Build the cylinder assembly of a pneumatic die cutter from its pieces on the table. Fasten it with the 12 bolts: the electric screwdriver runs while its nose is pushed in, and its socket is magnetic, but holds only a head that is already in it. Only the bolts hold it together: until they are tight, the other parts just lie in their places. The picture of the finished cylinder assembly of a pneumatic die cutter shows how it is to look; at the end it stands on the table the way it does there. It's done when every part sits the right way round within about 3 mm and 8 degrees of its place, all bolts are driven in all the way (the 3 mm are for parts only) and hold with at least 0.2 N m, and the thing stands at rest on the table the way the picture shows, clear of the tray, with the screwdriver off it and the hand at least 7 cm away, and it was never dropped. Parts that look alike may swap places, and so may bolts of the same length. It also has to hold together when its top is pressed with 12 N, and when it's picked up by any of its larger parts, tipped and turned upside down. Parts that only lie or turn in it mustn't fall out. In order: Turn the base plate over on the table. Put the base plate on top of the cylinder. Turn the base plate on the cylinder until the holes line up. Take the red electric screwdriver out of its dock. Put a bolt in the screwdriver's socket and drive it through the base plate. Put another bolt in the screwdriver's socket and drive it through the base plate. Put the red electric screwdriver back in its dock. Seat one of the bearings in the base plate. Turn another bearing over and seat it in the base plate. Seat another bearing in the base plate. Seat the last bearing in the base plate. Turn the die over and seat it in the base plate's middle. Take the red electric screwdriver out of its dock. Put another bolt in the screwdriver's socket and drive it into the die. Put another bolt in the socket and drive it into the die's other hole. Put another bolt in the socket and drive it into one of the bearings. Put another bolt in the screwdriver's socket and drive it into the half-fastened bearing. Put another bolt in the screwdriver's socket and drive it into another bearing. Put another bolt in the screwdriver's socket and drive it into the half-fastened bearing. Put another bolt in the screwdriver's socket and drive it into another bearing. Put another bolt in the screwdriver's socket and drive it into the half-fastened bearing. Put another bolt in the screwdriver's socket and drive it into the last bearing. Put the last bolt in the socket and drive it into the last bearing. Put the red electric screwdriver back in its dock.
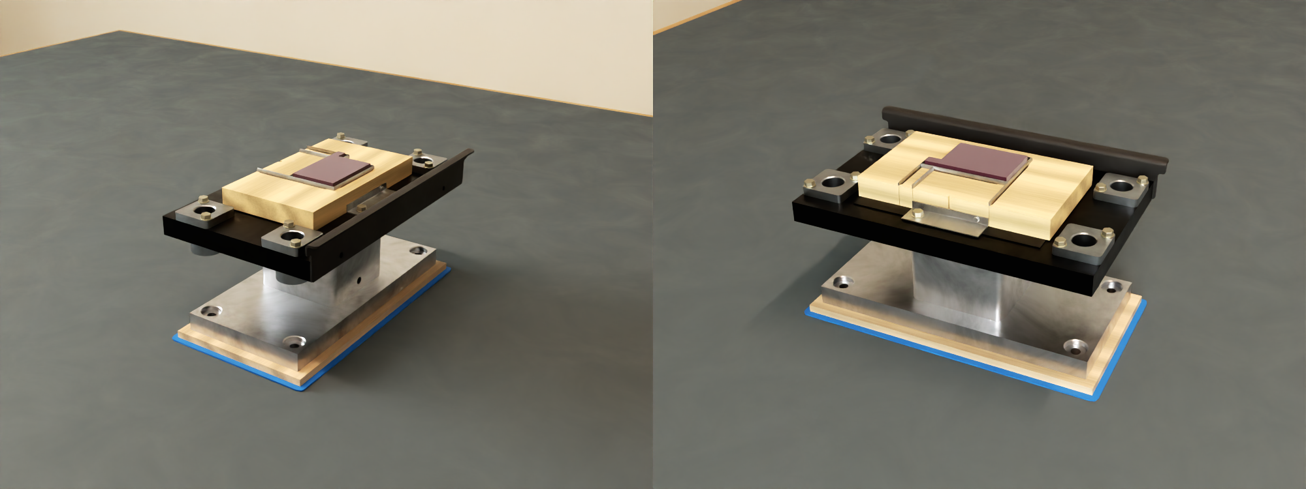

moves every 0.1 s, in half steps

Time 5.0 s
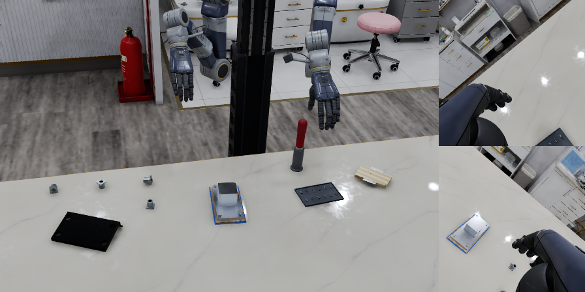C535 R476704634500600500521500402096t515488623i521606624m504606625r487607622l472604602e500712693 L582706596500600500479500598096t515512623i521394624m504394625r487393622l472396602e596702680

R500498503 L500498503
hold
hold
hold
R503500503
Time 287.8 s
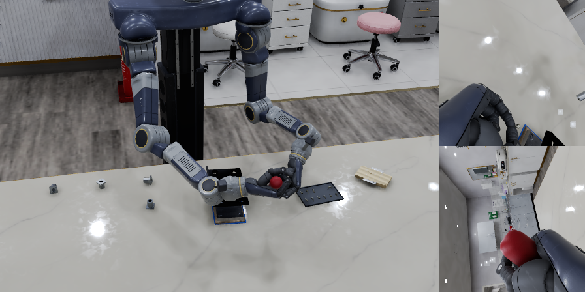C535 R554710532570440539569542441000t535561604i520535571m505536568r491532563l478531560e450726589 L549765573411526462455437563000t518461605i519448607m507455563r490457556l478459551e544749678

R504496496 L492498497497500506500
hold
Li501505497
L499500501
hold
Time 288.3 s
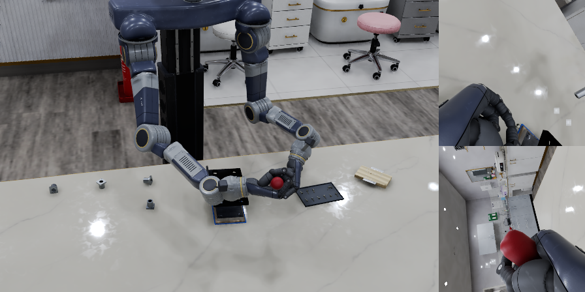C535 R555710531570440538568543441000t535561604i520535571m505536568r491532563l478531560e450725589 L548765573411525462455437563000t518461605i519448607m507455563r490457556l478459551e543749678

R499496504501500501500m500508491l500510485 Lt501492496i502508495m500500501r499500501
Lt502487493i503513492l500500501
Lt502484491i503514490
R499498501 Li503515489r500500499
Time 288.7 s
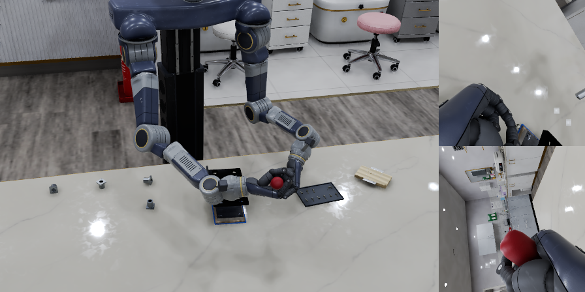C535 R555710532571440537568544442000t535561604i520535571m505536569r491532563l478531560e450725589 L548765573411525462455436563000t518460606i519449608m507455564r490457557l478458552e543749678

Lt502484490m500500499l500500499
Ri501512487r499509491
hold
hold
Rl499509486
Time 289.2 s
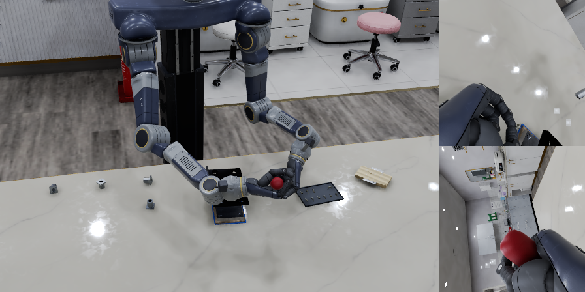C535 R555710531571440537568544442000t535561604i519535571m505536569r491532563l478531560e450725589 L548765573411525462455436563000t517460606i520449608m507455563r490457556l478458551e543749678

hold
hold
hold
hold
Rr499510492l500510486
hold
hold
hold
Ri502512487
Rm501508490l501510486
hold
hold
hold
hold
Lt503485491
Rm500508490
hold
Rl500509485
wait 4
Rm499507490
Rr500509492
hold
hold
Ri501512487
R500498506 L499498501
R501504513m500508490l500509486 L497496500501500499500
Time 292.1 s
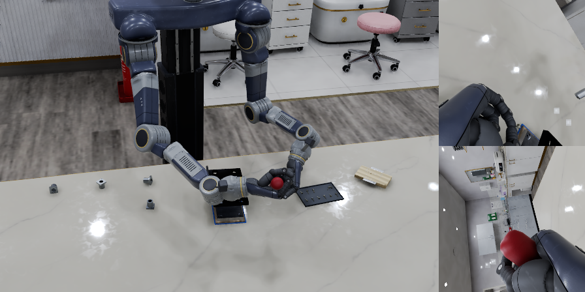C535 R555710532571440537568544442000t535561604i519535571m505536568r491532563l478531560e450725589 L548765573411525462455436563000t517459606i520448608m507455563r490457556l478458551e543749678

R503512523499502501500 L497492497504498499500
R506518531 L497486494508498500500
R506524537501504501500 L496484493508496500500
R507526538r499509492 L494486492508496500500
